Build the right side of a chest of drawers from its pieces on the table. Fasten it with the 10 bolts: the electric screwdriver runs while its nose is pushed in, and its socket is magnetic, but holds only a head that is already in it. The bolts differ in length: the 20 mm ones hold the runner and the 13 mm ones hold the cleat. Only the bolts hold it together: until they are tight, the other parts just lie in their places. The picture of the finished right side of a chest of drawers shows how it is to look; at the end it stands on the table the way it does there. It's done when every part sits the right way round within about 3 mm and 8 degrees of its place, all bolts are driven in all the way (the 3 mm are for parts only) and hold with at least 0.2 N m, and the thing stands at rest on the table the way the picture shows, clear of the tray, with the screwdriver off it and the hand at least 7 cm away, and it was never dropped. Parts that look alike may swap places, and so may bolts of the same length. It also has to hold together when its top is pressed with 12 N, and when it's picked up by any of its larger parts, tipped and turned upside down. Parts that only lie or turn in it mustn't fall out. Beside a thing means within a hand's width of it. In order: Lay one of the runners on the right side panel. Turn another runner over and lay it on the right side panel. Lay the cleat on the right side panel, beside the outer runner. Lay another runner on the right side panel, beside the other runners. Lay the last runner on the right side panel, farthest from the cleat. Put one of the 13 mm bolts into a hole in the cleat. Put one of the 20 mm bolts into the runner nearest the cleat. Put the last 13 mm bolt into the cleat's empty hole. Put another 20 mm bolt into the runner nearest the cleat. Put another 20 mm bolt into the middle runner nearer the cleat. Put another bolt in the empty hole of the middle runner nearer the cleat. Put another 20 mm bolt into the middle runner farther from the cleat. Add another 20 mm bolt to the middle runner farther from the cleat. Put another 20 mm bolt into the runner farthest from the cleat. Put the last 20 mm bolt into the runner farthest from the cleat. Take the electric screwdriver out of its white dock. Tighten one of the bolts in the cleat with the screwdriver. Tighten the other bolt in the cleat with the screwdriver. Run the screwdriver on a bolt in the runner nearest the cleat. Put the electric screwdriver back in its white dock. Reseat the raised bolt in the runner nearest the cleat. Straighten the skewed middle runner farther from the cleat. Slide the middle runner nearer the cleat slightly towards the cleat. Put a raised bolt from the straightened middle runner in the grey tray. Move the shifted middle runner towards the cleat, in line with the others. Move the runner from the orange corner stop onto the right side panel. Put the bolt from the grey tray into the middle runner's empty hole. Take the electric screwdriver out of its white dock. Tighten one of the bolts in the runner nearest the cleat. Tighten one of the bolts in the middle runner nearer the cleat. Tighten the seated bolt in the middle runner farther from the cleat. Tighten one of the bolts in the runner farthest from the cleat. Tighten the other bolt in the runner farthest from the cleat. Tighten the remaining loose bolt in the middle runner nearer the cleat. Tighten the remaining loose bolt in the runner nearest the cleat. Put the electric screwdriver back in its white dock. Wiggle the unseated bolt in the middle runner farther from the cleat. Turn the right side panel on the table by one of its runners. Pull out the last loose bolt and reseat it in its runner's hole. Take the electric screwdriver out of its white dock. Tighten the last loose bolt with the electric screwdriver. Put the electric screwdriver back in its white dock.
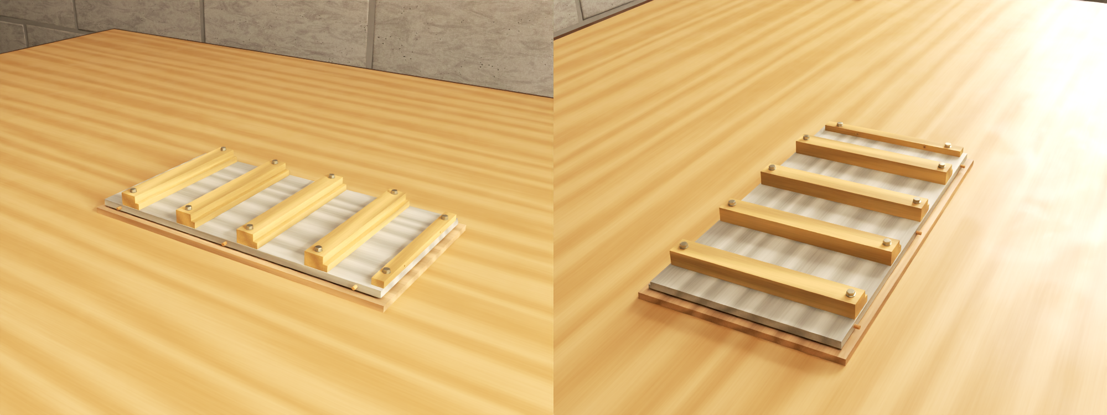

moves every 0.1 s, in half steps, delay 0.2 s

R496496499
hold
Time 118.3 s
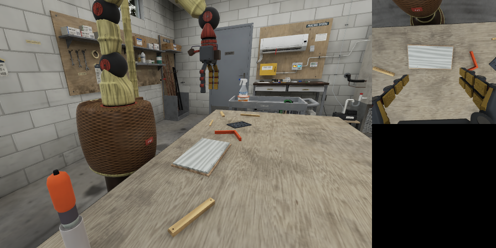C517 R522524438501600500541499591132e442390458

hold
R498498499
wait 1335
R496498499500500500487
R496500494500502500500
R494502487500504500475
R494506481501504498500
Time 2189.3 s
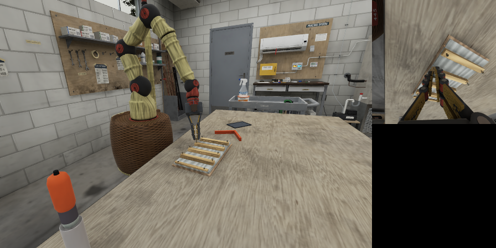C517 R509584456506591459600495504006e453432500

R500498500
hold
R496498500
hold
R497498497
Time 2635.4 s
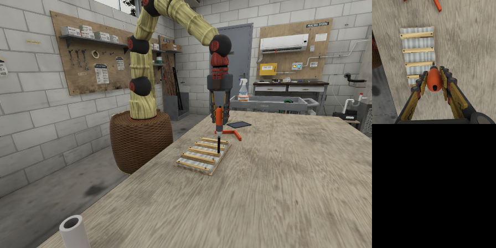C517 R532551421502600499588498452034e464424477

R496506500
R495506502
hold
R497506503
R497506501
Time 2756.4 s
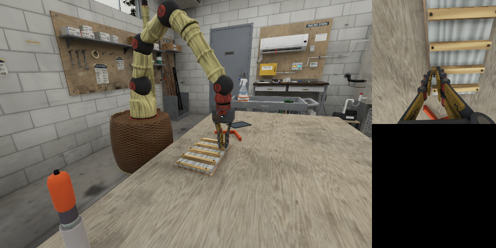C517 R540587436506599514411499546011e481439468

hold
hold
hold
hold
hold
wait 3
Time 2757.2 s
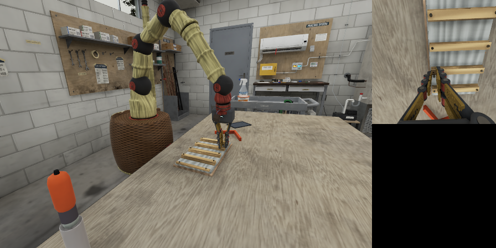C517 R540587435506599514411499546011e480439468

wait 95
R498498499
hold
R498498499
R498498499
hold
R498496499
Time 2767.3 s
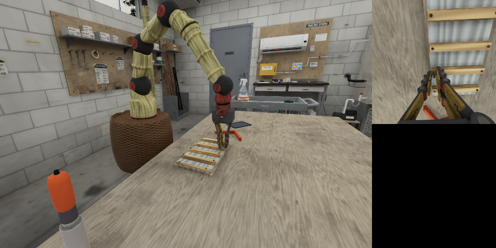C517 R540587435506599514411499546011e481439468

hold
hold
hold
hold
hold
hold
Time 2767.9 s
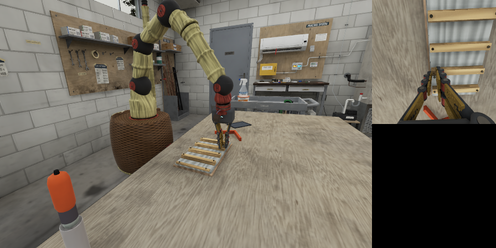C517 R540587435506599514411499546011e481439468

hold
hold
hold
hold
hold
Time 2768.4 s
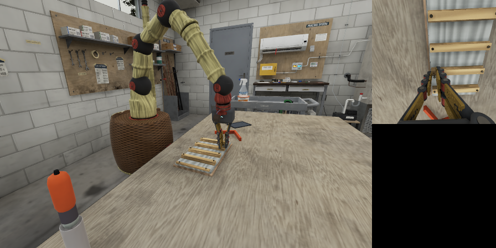C517 R540587435506599514411499546011e481439468

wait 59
R497498501500500500495
hold
hold
hold
hold
hold
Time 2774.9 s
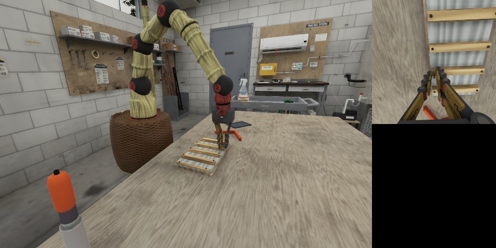C517 R540587435506599514411499546011e481439468

hold
hold
hold
hold
hold
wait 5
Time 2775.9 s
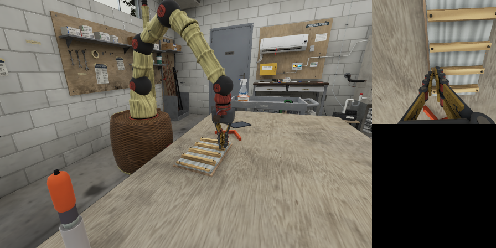C517 R540587435506599514411499546006e481439468

hold
hold
hold
hold
hold
hold
R498496499
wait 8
R497496501500500500500
hold
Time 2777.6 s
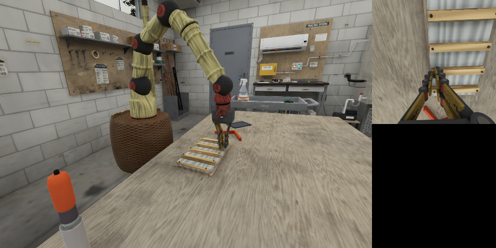C517 R540587435507599513411500546007e480439468

hold
hold
hold
hold
hold
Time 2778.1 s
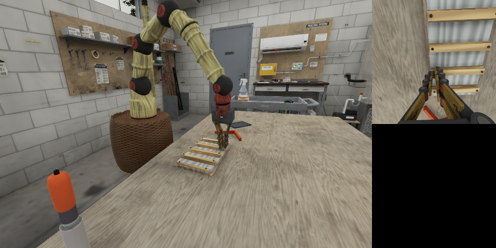C517 R540587435507599514411500546006e480439468

hold
hold
hold
hold
hold
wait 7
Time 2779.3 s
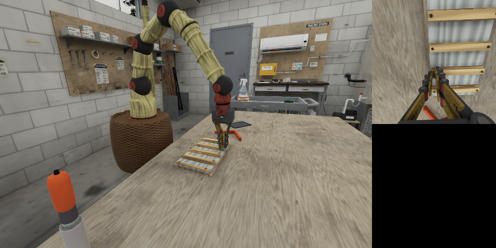C517 R540587435507599513411500546006e480439468

hold
hold
hold
hold
hold
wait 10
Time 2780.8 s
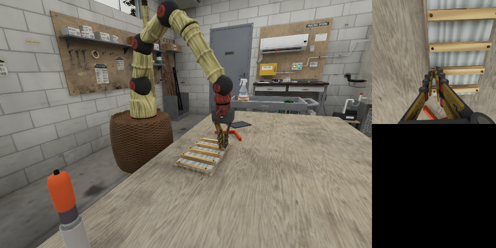C517 R540587435506599514411500546006e480439468

hold
hold
hold
hold
hold
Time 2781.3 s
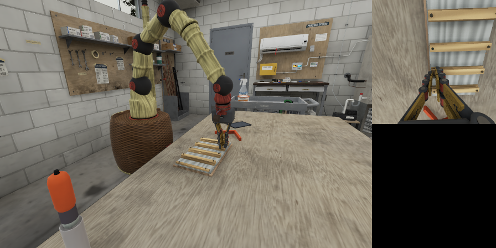C517 R540587435506599513411500546007e480439468

hold
hold
hold
hold
hold
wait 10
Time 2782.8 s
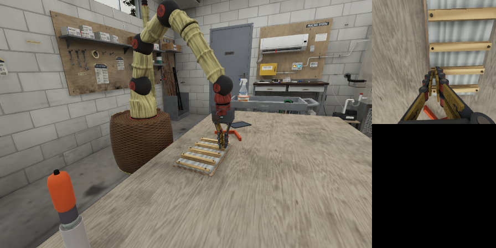C517 R540587435507599514411500546006e480439468

hold
hold
hold
hold
hold
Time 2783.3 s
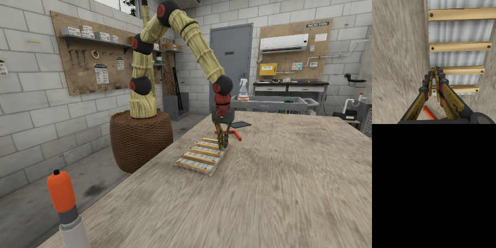C517 R540587435507599513411500546006e480439468

hold
hold
hold
hold
hold
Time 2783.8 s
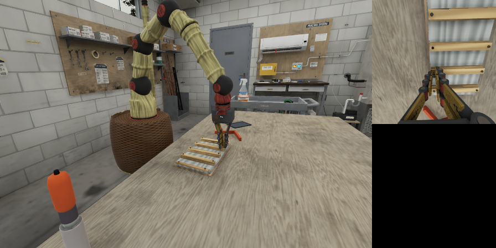C517 R540587435506599513411500546006e480439468

hold
hold
hold
hold
hold
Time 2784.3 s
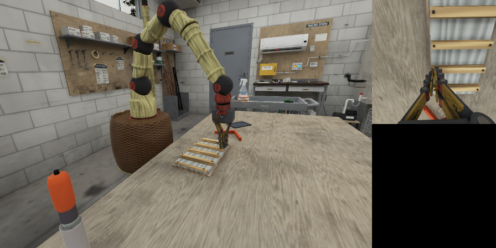C517 R540587435507599513411500546002e480439468

hold
hold
hold
hold
hold
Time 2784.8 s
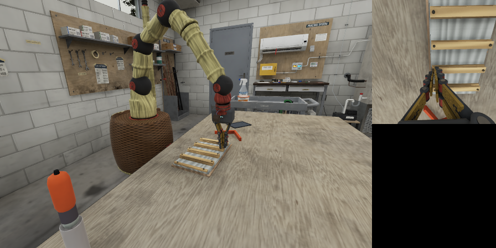C517 R540587435507599513411500546002e480439468

hold
hold
hold
hold
hold
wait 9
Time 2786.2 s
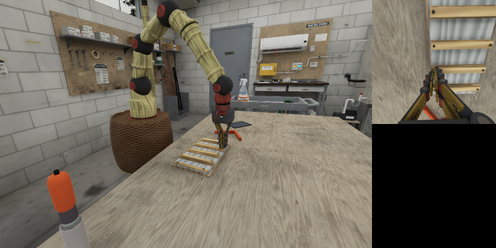C517 R540587435506599513411500546002e480439468

hold
hold
hold
hold
hold
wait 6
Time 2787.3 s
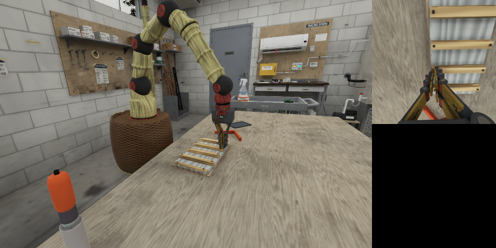C517 R540587435506599513411500546002e480439468

hold
hold
hold
hold
hold
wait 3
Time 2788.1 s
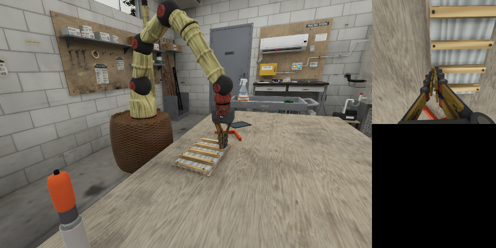C517 R540587435506599513411500546002e480439468

hold
hold
hold
hold
hold
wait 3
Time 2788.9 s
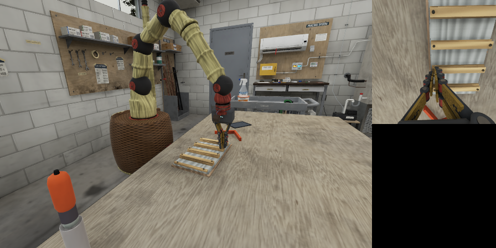C517 R540587435506599513411500546002e480439468

hold
hold
hold
hold
hold
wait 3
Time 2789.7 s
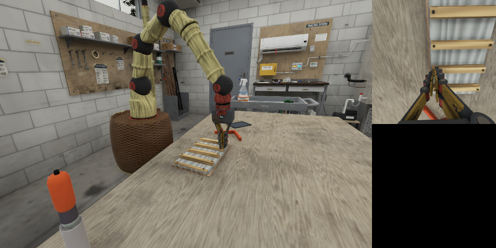C517 R540587435506599513411500546002e480439468

hold
hold
hold
hold
hold
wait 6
